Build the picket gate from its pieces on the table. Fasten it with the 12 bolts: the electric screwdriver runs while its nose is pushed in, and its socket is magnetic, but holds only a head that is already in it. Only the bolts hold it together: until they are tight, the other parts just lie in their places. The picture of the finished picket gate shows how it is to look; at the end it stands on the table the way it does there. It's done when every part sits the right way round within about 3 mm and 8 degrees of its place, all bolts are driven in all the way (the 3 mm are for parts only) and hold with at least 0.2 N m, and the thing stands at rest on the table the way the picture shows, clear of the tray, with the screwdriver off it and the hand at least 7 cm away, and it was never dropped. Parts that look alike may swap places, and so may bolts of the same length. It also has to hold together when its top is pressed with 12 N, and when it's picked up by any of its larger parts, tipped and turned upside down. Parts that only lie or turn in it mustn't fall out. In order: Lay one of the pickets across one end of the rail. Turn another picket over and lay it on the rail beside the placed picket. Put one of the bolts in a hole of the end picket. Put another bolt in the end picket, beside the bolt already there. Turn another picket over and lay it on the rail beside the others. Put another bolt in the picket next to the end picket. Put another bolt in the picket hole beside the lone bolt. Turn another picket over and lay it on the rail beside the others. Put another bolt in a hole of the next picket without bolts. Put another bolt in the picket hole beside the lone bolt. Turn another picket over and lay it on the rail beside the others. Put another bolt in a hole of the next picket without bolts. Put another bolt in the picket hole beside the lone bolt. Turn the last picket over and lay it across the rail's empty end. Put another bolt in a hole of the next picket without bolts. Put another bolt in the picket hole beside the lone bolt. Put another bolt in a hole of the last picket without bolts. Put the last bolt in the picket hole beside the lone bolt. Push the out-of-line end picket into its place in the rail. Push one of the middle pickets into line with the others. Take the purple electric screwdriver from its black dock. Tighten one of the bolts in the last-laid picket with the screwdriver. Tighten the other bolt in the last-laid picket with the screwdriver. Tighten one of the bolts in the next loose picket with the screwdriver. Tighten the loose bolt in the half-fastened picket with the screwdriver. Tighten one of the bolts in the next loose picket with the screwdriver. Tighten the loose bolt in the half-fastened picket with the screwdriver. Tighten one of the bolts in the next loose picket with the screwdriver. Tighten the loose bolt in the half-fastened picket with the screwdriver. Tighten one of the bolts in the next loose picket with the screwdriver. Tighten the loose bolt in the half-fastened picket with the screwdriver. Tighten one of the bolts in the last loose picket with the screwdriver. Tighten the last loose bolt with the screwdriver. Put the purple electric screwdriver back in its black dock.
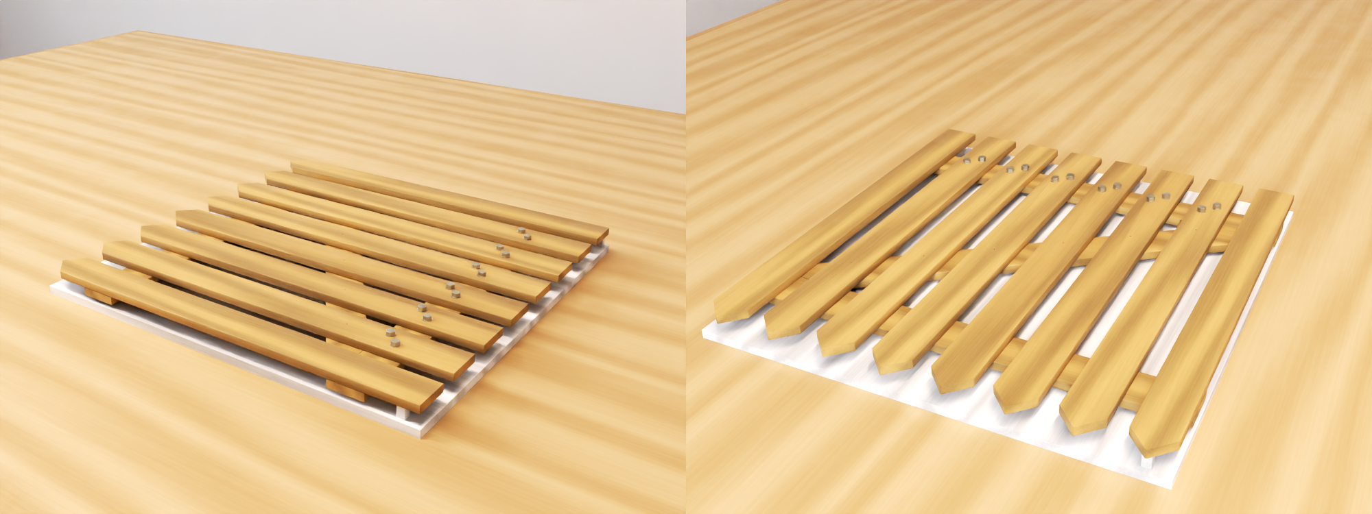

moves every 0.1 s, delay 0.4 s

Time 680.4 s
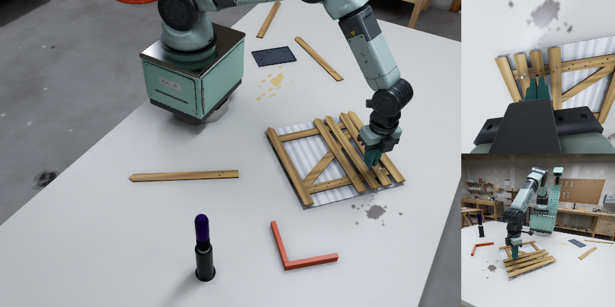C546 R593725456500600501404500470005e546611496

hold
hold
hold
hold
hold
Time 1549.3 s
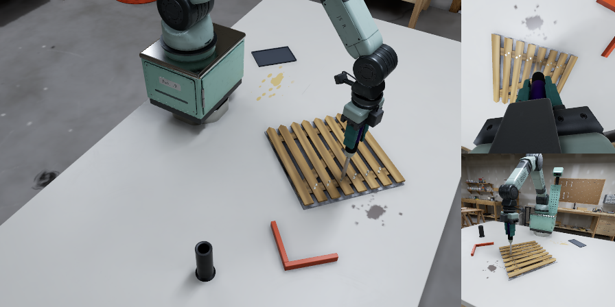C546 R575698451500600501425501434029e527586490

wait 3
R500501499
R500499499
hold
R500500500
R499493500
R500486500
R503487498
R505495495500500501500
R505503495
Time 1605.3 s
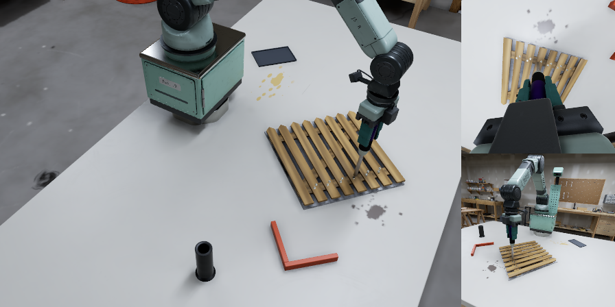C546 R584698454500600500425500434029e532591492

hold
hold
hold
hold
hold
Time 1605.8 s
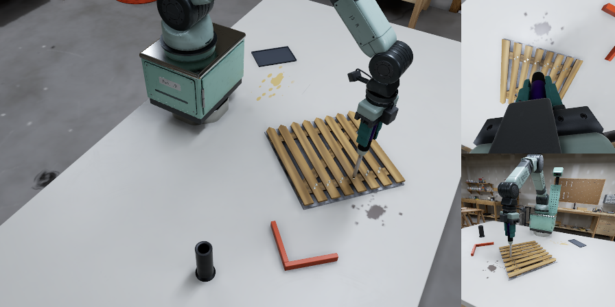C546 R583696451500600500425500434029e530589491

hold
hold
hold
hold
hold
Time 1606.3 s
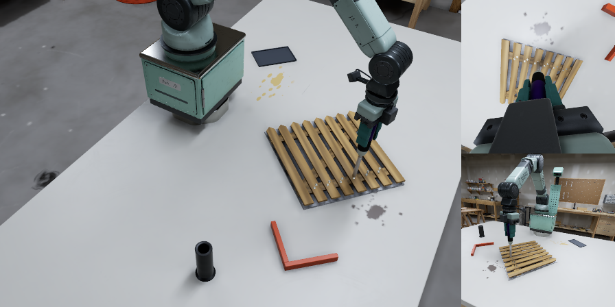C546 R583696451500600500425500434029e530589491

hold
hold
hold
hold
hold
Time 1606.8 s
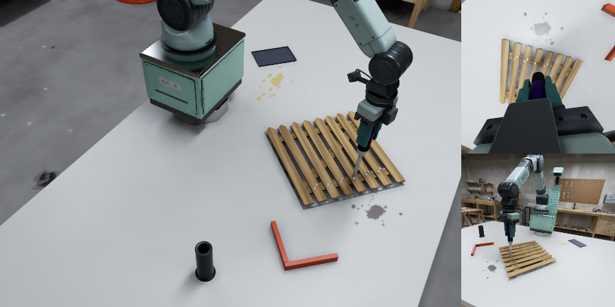C546 R583696451500600500425500434029e530589491

hold
hold
hold
hold
R500500499
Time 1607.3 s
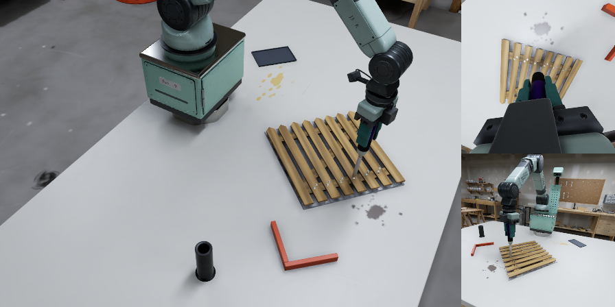C546 R583696451500600500425500434029e530589491

R501500498
hold
hold
hold
hold
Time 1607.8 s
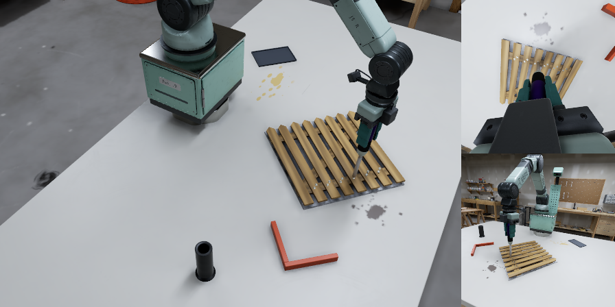C546 R583697451500600500425500434029e530589491

hold
hold
hold
hold
hold
R500499501
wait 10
R500501501
R500503501
R500504500
R500505500
hold
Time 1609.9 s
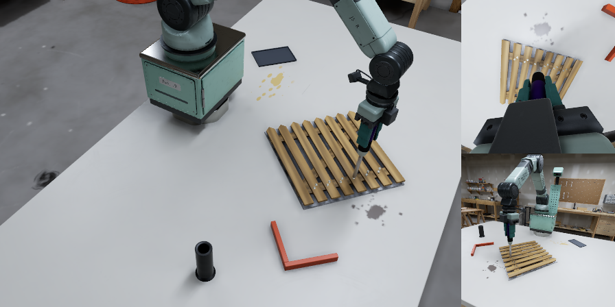C546 R583697451500600500425500434029e531590491

hold
hold
R500503501501500499500
hold
hold
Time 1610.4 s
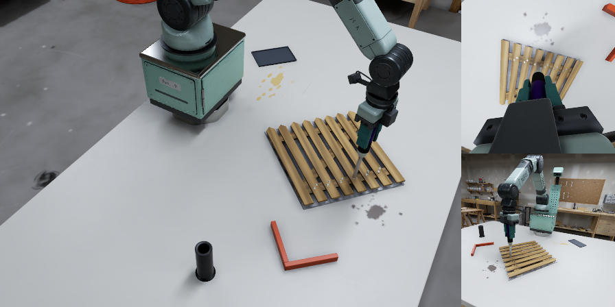C546 R583698451500600500425500434029e531590491

R500503501
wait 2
R500503501
hold
R500504501
hold
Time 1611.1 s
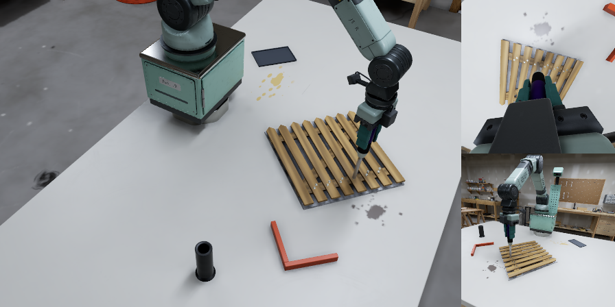C546 R583698451500600501425500434029e531590490

R500503501
hold
R500503501
hold
hold
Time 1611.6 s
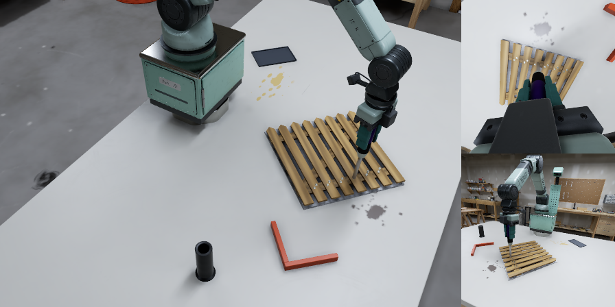C546 R583698451500600501425500434029e531590490

hold
R500504501
hold
R500503501
hold
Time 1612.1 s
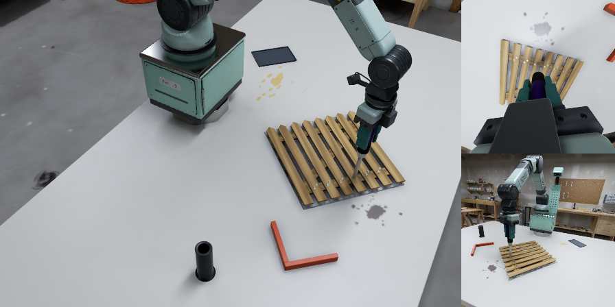C546 R583698451500600501425501434029e531590490

hold
hold
hold
hold
hold
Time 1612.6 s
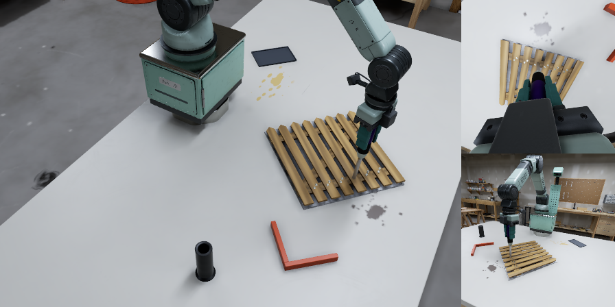C546 R583698451500600501425501434029e531591490

hold
R500503501
R500505501
hold
R500505501
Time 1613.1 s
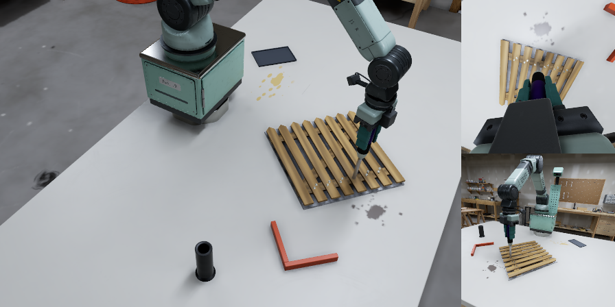C546 R583699451500600501425501434029e531591490

hold
R500505501
R500505501
R500505501
R500505501
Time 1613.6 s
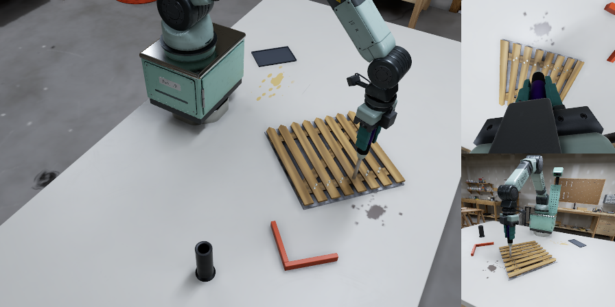C546 R583699451500600501425501434029e531591490

R500506501
hold
hold
hold
hold
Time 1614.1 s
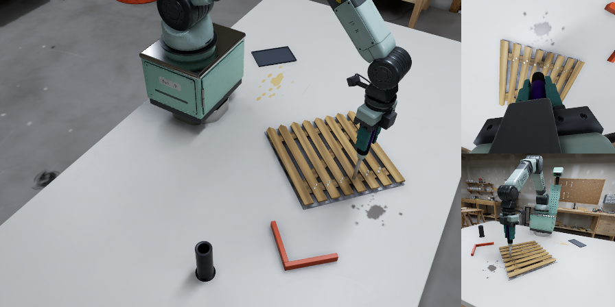C546 R583699451500600501425501434029e531591490

R500506501
hold
hold
hold
R500506501
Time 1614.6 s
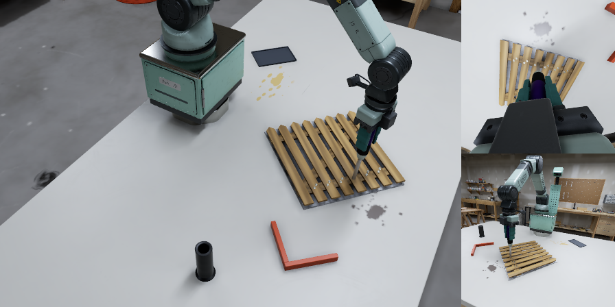C546 R583700451500600501425500434029e531591490

hold
hold
hold
R500506501
hold
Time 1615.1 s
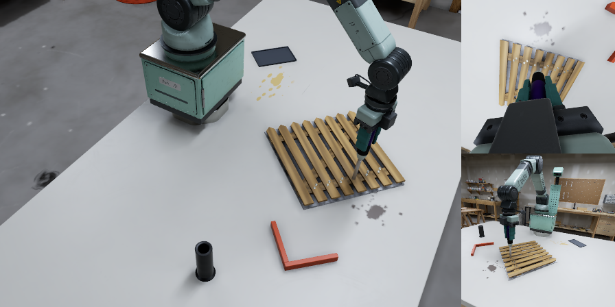C546 R583700451500600501425500434029e532591490

hold
hold
hold
hold
hold
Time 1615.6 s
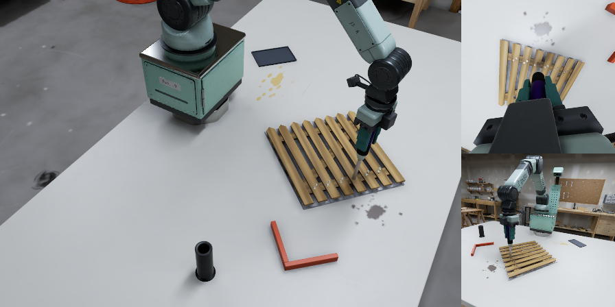C546 R583700451500600501425500434029e532592490

hold
hold
hold
hold
hold
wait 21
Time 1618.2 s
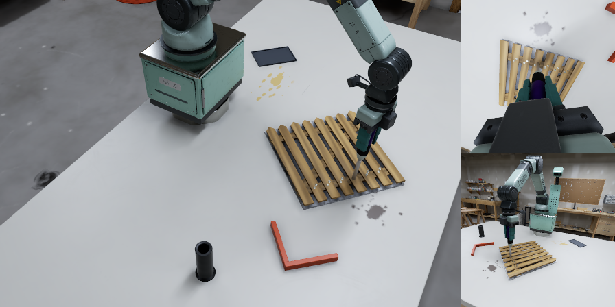C546 R583700451500600501425500434029e532592490

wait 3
R500505501
R500503501
R500501501
hold
R500499501
R500491501
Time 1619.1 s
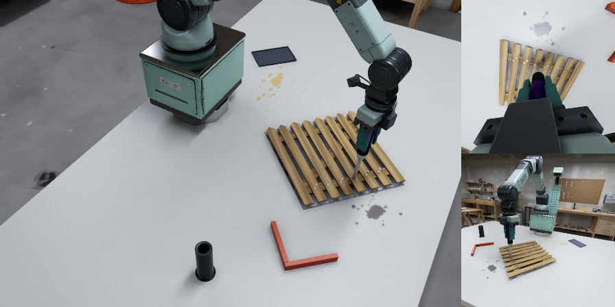C546 R583700451500600501425500434029e532592490

R502487502
R506489504
R512497506
R518500509
R521499510
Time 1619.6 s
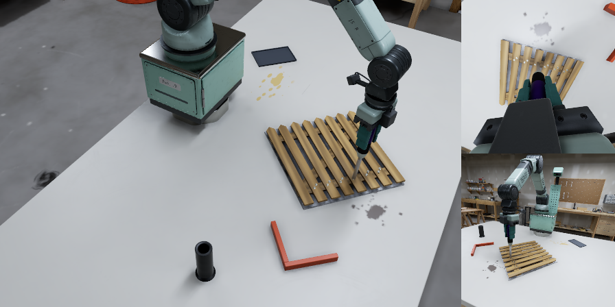C546 R583697451500600501425501434029e531590490

R520500510
R514502507
R508502504
hold
R501500500
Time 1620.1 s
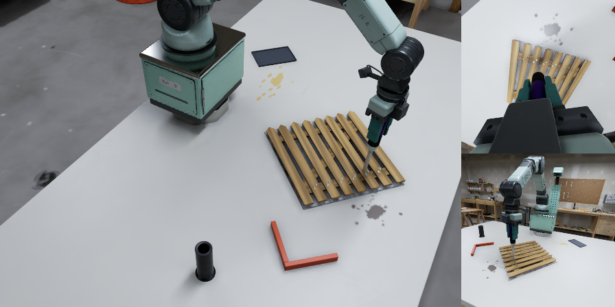C546 R591696455500600501425501434029e534592493

hold
hold
hold
hold
hold
hold
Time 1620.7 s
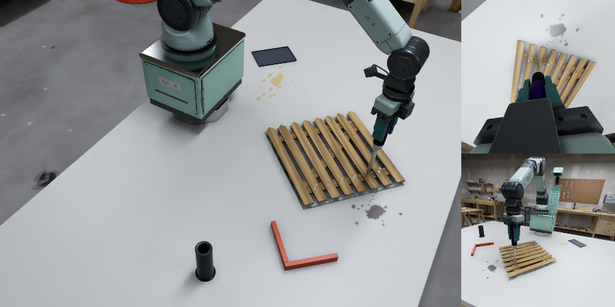C546 R594697457501600501425501434029e536594494

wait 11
R499499500
hold
R499498499
hold
hold
hold
hold
hold
hold
hold
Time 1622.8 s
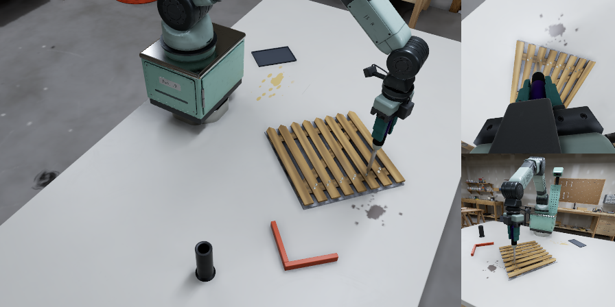C546 R594696457501600501425501434029e536594494

R500500500
R500502500
R500504500
R500504500
R500505501
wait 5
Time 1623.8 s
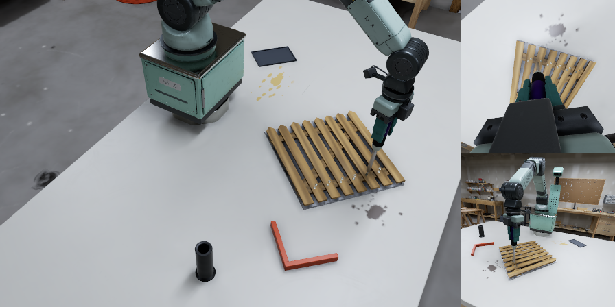C546 R594697457500600501425501434029e536595493

R499504500
hold
hold
R500503501500500501500
R500504501
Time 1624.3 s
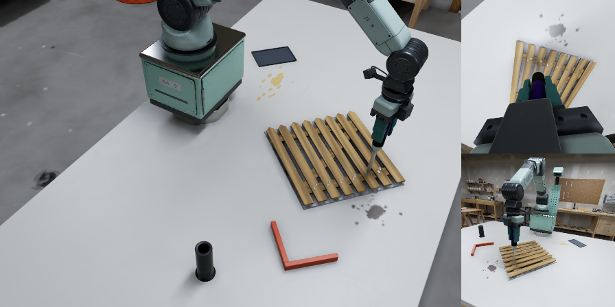C546 R594698457500600501425501434029e536595494

hold
R499503500
R499503500
hold
R499504500
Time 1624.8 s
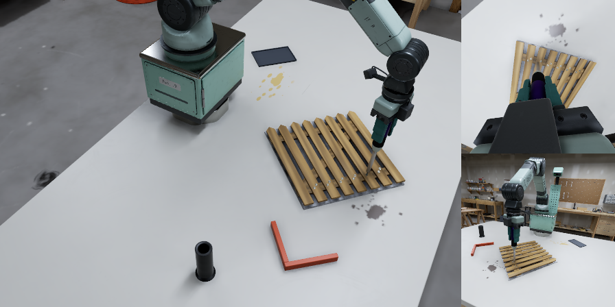C546 R594698457500600500425500434029e536595494

hold
hold
hold
hold
hold
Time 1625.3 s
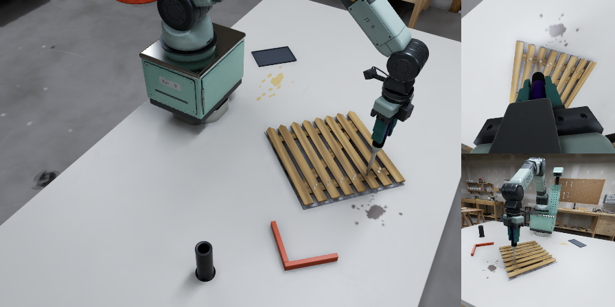C546 R594698457500600501425501434029e536595493

R499504501
hold
hold
R499503500
hold
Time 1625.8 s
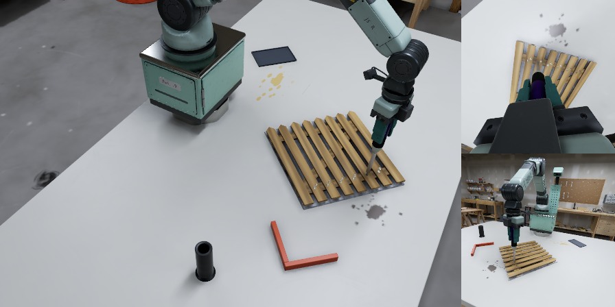C546 R594698457500600501425501434029e536595493

hold
hold
hold
hold
hold
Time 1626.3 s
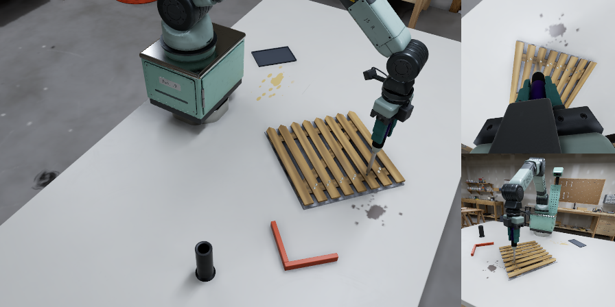C546 R594699457500600501425500434029e537595493

hold
hold
hold
hold
hold
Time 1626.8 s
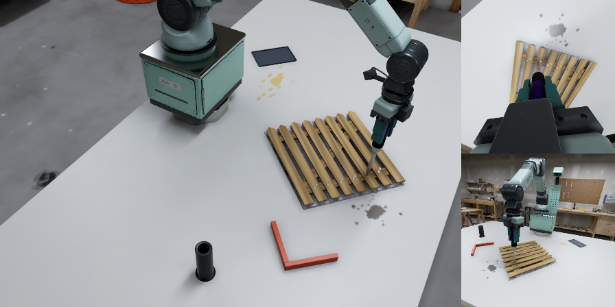C546 R594699457500600501425500434029e537595493

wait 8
R499505500
hold
R499505500
R499505501
hold
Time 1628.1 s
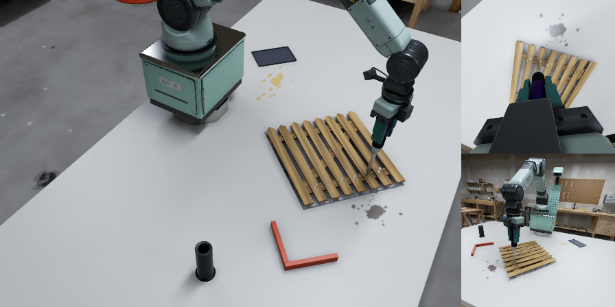C546 R594699457500600501425500434029e537596493

R499506500
hold
hold
hold
R499506501
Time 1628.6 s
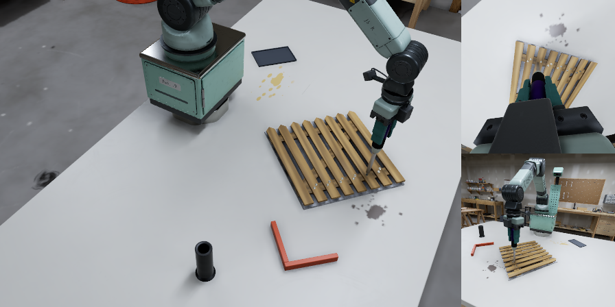C546 R594699457500600501425500434029e537596493

hold
hold
hold
R499506500
hold
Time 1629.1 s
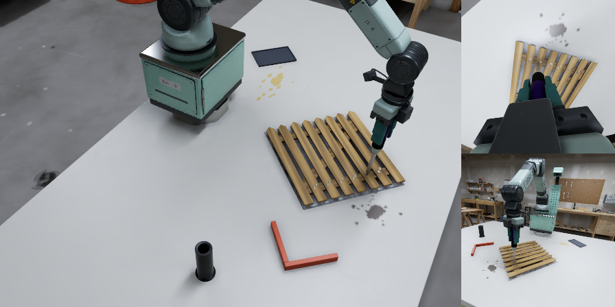C546 R594700457500600501425500434029e537596493

hold
R499506501
hold
hold
R499507500
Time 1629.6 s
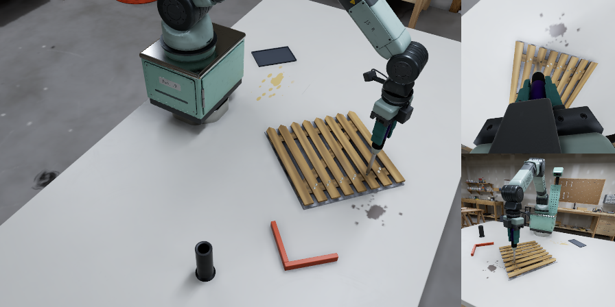C546 R594700457500600501425500434029e537596493

hold
R499506500
hold
hold
hold
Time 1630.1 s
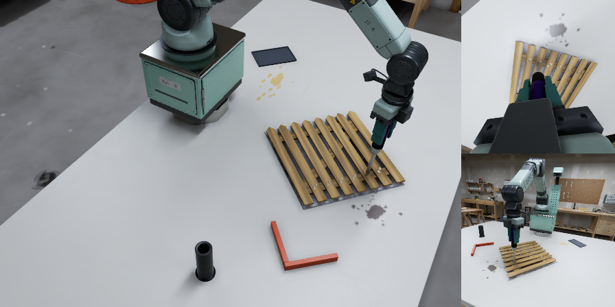C546 R594700457500600501425500434029e537596493

hold
hold
hold
hold
hold
